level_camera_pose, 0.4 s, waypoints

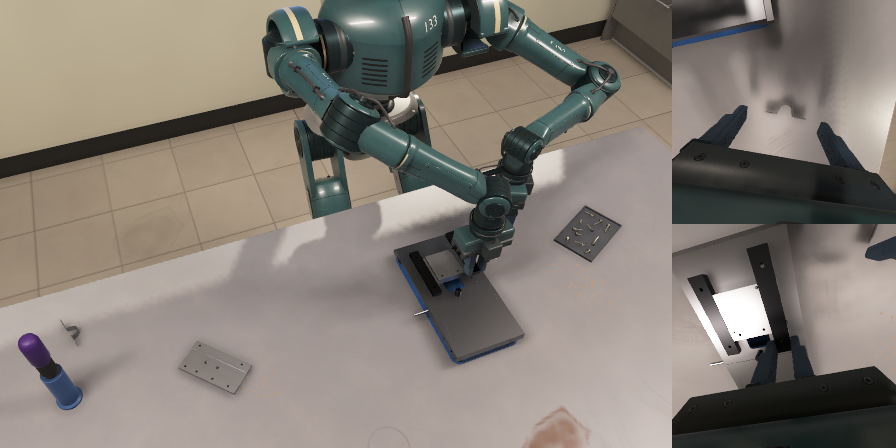R 286 1011 773, 0 100 0, 93 0 36, 20. L 377 1036 947, -1 100 0, 4 0 100, 98. Base. Camera 1091, 0 75 66, 100 0 0
R572753443500600500593500536020 L594759487499600500504500600098 B500500500

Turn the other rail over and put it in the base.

R572754444500600501593499536000 L594760487499600500504500600098
